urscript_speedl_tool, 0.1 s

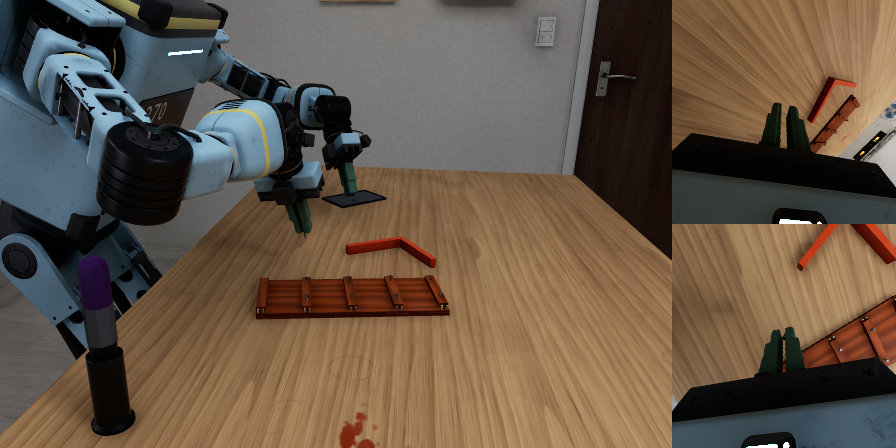R -57 339 987, 22 93 29, 95 -15 -26, 6. L 38 351 1278, 21 82 -53, 40 -57 -72, 9. Base. Camera 431, 0 32 95, 100 -1 0

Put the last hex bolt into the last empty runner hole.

speedl(in_tool([-0.197, -0.081, -0.040, 0.29, -0.28, 0.06]), a=5) # right
rq_move(255) # right
speedl(in_tool([0.066, -0.195, -0.084, 0.35, 0.41, 1.23]), a=5) # left
rq_move(233) # left
set_base([0.000, 0.000, 0.00])
